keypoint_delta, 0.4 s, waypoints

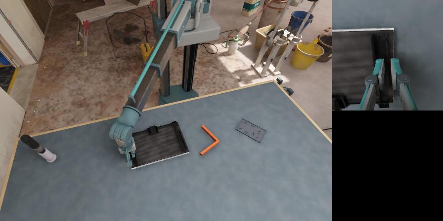R -203 850 376, -2 100 2, -96 -2 -29, 11. Base. Camera 909, -2 79 61, 100 3 0

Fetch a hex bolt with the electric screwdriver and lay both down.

R441477549503499441464487441
